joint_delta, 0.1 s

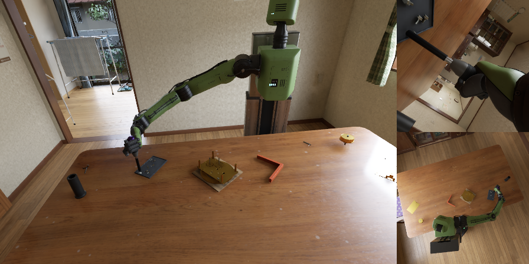R joints -6 68 49 46 -22, 492 -694 926, 85 -53 -5, 53 85 -4, 0, tips 35 64 102, 20 37 68, 6 36 68, -9 33 62. Torso joints 637. Base. Camera 1167 -219 1440, -85 -16 -51, -15 99 -6

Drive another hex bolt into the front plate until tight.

R498513520484515500t499502499i501508487m499508490r499510492
